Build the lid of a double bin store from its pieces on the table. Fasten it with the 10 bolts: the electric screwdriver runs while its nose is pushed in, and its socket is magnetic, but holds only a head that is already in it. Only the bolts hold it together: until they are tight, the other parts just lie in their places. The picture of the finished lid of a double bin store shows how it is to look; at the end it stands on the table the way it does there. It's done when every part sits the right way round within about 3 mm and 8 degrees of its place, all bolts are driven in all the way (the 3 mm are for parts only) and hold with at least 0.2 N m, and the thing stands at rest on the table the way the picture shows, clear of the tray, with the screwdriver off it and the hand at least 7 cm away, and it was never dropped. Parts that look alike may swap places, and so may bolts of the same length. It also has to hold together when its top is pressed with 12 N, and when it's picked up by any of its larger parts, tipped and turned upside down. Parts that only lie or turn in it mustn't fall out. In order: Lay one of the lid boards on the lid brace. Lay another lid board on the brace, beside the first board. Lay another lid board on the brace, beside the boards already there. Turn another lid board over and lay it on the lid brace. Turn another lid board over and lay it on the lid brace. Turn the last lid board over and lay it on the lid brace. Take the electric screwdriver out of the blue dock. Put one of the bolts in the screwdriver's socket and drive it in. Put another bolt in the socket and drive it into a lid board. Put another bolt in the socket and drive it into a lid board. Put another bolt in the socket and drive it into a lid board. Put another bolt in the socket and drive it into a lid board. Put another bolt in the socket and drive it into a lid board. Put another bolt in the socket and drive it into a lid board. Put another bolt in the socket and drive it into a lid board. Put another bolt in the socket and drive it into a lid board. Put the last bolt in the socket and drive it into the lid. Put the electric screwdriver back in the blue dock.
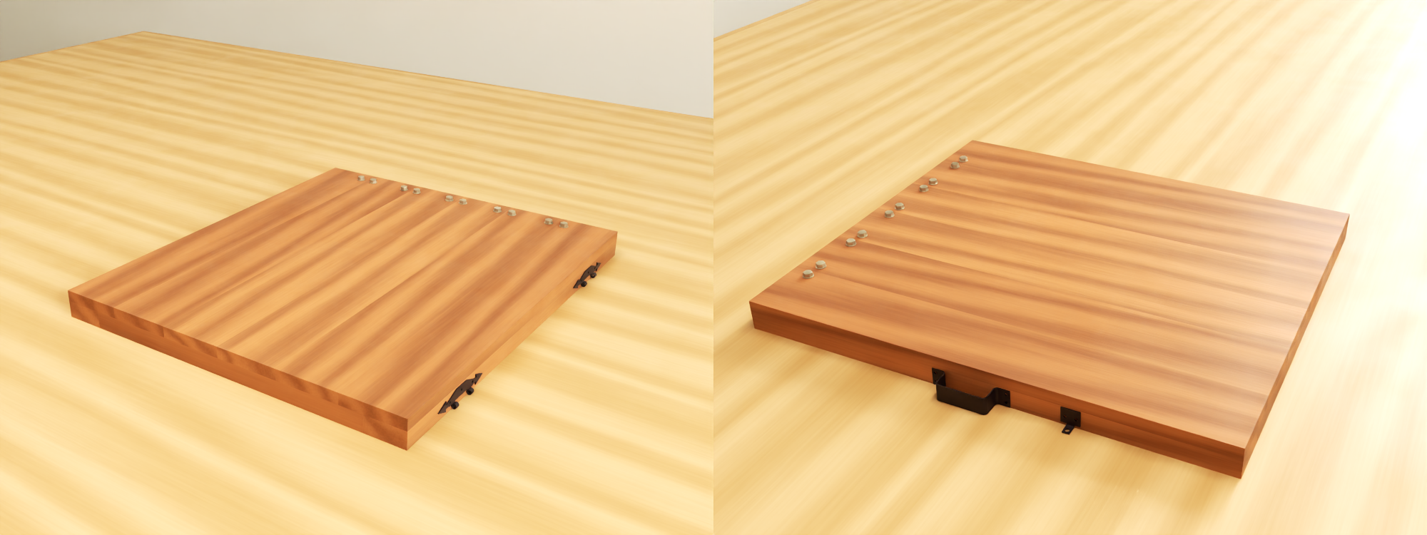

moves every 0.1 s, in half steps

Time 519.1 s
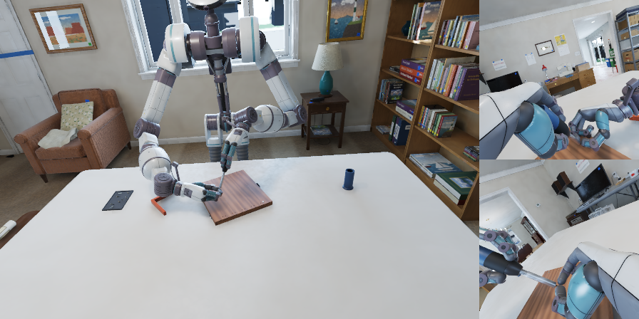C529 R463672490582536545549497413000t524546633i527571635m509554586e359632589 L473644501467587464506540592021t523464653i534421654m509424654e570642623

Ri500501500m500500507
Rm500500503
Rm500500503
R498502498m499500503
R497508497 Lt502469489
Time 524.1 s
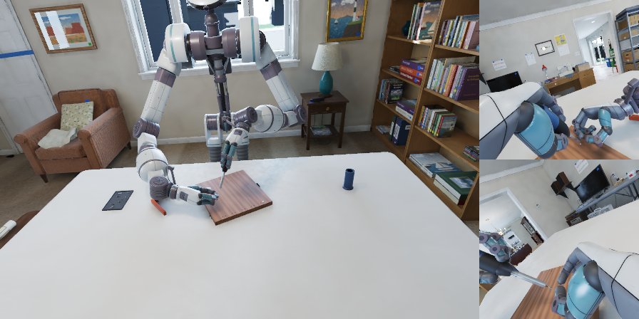C529 R458674487582536545549497413000t524545633i527572636m508554593e359631586 L473644501467587464506540592021t522464653i534421654m509424654e571642623

R505500493498496502500 L521488492505502495500
R512500491497494507500 L535484482509502492500
R520502490496490509500 L551484471512502487500
R528502488494488511500 L563484460517504482500
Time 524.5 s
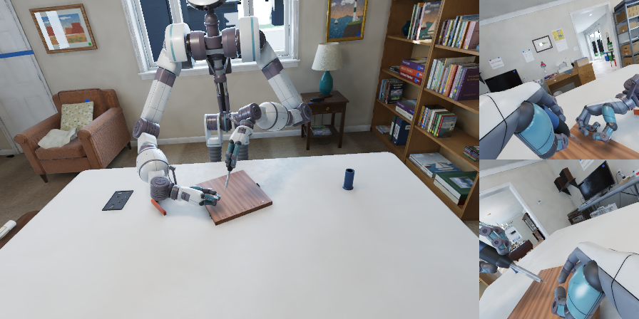C529 R461674485578540548553497415000t524543633i527573636m508554593e362629582 L481641498472591470509534594021t522464653i534421654m509423654e577637616

R534502487491484514500 L573486448520506479500
R539504490489482517500 L575492441524506477500
R543504493489482517500 L572504442524504477500
R544502495487480517500 L566514445522504479500
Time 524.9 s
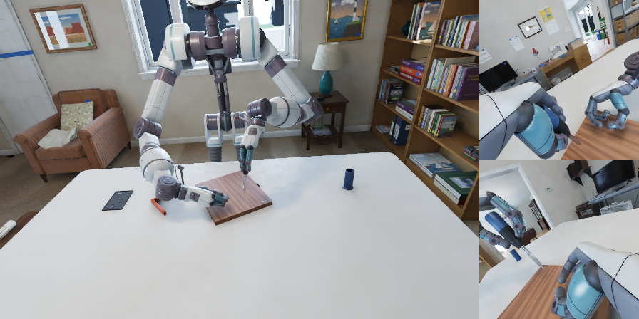C529 R469676483567552553564497423000t524543633i527573636m508554593e367626573 L497641486487598486517516597021t522463653i534421654m509423654e586626598

R544502497485480517500 L554520454519504482500
R544504497485480517500 L542520465513502485500
R542506497487480517500e527478455 L526520478508502490500
R544504497485480515500 L514514489
